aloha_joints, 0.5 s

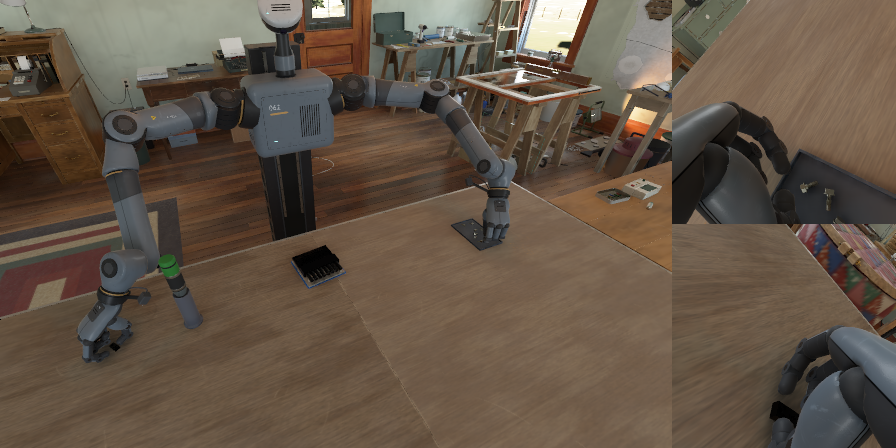R joints 64 85 -110 82 52 -41 109, 545 -625 1, 0 0 -100, 44 -90 0, 10, tips 17 28 107, 26 65 109, 6 44 75, -13 40 67. L joints 47 82 -67 77 121 -35 -42, 595 480 24, 0 -1 -100, -87 49 0, 5, tips 17 -31 108, 25 -61 109, 6 -44 75, -13 -40 67. Torso joints 602. Base. Camera 1181 -288 722, -74 30 -60, 38 92 -2
[0.813, 1.424, -1.177, 1.344, 2.104, -0.620, -0.734, 0.05, 0.017, -0.031, 0.108, 0.025, -0.061, 0.109, 0.006, -0.044, 0.075, -0.013, -0.040, 0.067, 1.120, 1.476, -1.916, 1.436, 0.905, -0.708, 1.907, 0.11, 0.017, 0.028, 0.107, 0.026, 0.065, 0.109, 0.006, 0.044, 0.075, -0.013, 0.040, 0.067, 0.602, 0.000, 0.000, 0.000]

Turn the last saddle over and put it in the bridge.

[0.813, 1.424, -1.177, 1.345, 2.104, -0.619, -0.734, 0.05, 0.017, -0.032, 0.108, 0.025, -0.061, 0.109, 0.006, -0.044, 0.075, -0.013, -0.040, 0.067, 1.112, 1.473, -1.915, 1.433, 0.899, -0.704, 1.913, 0.11, 0.017, 0.027, 0.107, 0.025, 0.065, 0.109, 0.006, 0.044, 0.074, -0.013, 0.040, 0.066, 0.602, 0.000, 0.000, 0.000]
